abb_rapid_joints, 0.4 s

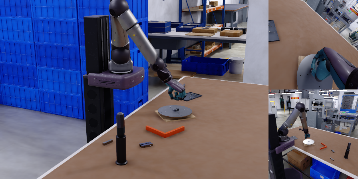R joints 63 38 46 130 -35 -2 -7, 429 -50 61, -6 9 -99, 97 26 -4, 0, tips 18 40 106, 19 53 108, 6 43 70, -10 41 62, -21 40 56. Torso joints 629. Base. Camera 1031 -1799 682, -42 86 -29, 90 44 -1
MoveAbsJ [62.8,37.6,46.1,129.7,-34.5,-1.6,-6.9], vmax, fine, tool0;
g_MoveTo 0.0;
Set_thumb [18.0,39.6,105.9];
Set_index [18.9,52.6,108.1];
Set_middle [6.5,43.4,69.6];
Set_ring [-10.2,41.2,62.3];
Set_little [-21.4,39.9,56.2];
Set_torso [629.4];
Set_base [0.0,0.0,0.0];

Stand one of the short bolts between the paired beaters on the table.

MoveAbsJ [69.7,36.8,42.3,123.7,-33.6,3.3,-6.6], vmax, fine, tool0;
Set_thumb [18.3,40.8,105.1];
Set_index [19.0,51.6,107.8];
Set_middle [6.4,43.4,69.5];
Set_ring [-10.2,41.3,62.2];
Set_little [-21.2,39.9,56.1];
Set_base [0.1,0.1,0.0];
